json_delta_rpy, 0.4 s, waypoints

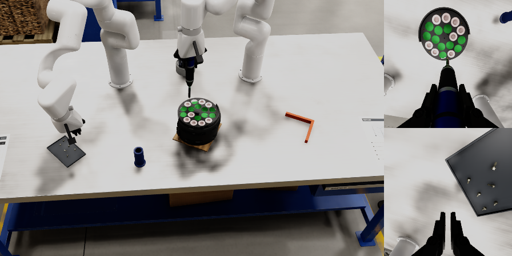R 448 -492 82, -26 15 -96, 19 -96 -20, 8. L 345 -7 334, 1 -1 -100, 26 -97 1, 34. Camera 1558 -116 1337, -65 7 -75, 8 100 2

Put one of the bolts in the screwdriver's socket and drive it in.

{"right": {"position": {"x": 12.1, "y": -38.7, "z": -27.4}, "rotation": {"roll": -11.1, "pitch": -0.1, "yaw": -12.3}, "grip": 0.10}, "left": {"position": {"x": 0.8, "y": 0.2, "z": 0.3}, "rotation": {"roll": 0.0, "pitch": 0.0, "yaw": 0.1}, "grip": 0.00}}
